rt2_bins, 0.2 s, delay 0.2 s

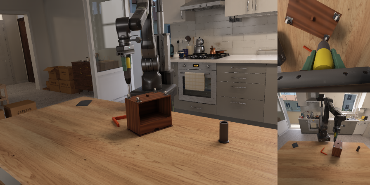R 485 54 346, 0 1 -100, 100 -2 0, 38. Base. Camera 1569 683 503, -86 -45 -23, -45 89 -7

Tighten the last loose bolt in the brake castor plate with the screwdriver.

0 128 128 130 128 129 135 253 128 128 128
